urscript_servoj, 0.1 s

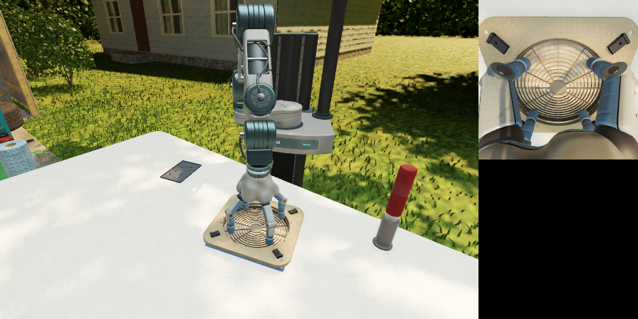R joints 51 -65 36 112 0 31 -20, 517 -41 34, 0 0 -100, 83 56 0, 134, tips 0 -77 158, 78 0 157, 0 76 157, -75 0 157. Torso joints 581. Base. Camera 1071 27 523, -87 -18 -47, -20 98 0
servoj([0.8960, -1.1424, 0.6362, 1.9598, -0.0006, 0.5438, -0.3466])
rq_move(42)
set_thumb([0.000, -0.077, 0.158])
set_index([0.078, 0.000, 0.157])
set_middle([0.000, 0.076, 0.157])
set_ring([-0.075, 0.000, 0.157])
set_torso([0.581])
set_base([0.000, 0.000, 0.0000])

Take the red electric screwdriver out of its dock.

servoj([0.8944, -1.1392, 0.6026, 1.9609, -0.0011, 0.5759, -0.3481])
rq_move(65)
set_thumb([0.000, -0.068, 0.159])
set_index([0.065, 0.000, 0.159])
set_middle([0.000, 0.064, 0.159])
set_ring([-0.063, 0.000, 0.158])
set_base([0.000, 0.000, 0.0003])
